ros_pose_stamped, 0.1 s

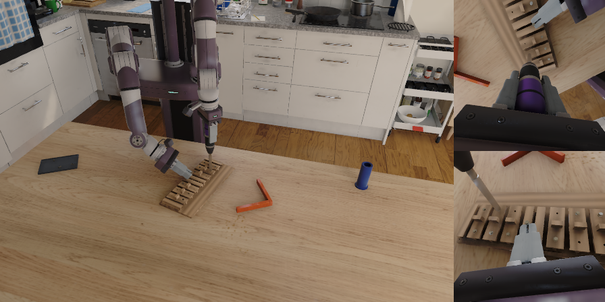R 439 220 38, 1 81 -59, 100 -1 0, 2. L 379 295 184, 0 0 -100, -75 -66 0, 36. Base. Camera 1397 602 876, -79 -19 -58, -23 97 0
right_pose: {position: {x: 0.4385, y: 0.2197, z: 0.0380}, orientation: {x: -0.633, y: -0.628, z: -0.323, w: 0.317}}
right_gripper: {position: 0.0017}
left_pose: {position: {x: 0.3791, y: 0.2948, z: 0.1837}, orientation: {x: -0.912, y: 0.410, z: -0.001, w: 0.000}}
left_gripper: {position: 0.0355}
base: {forward: 0.0000, left: 0.0000, turn_left: 0.000}

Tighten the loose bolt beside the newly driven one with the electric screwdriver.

right_pose: {position: {x: 0.4387, y: 0.2176, z: 0.0303}, orientation: {x: -0.638, y: -0.629, z: -0.317, w: 0.311}}
right_gripper: {position: 0.0004}
left_pose: {position: {x: 0.3813, y: 0.2944, z: 0.1842}, orientation: {x: -0.912, y: 0.410, z: -0.001, w: -0.001}}
left_gripper: {position: 0.0256}
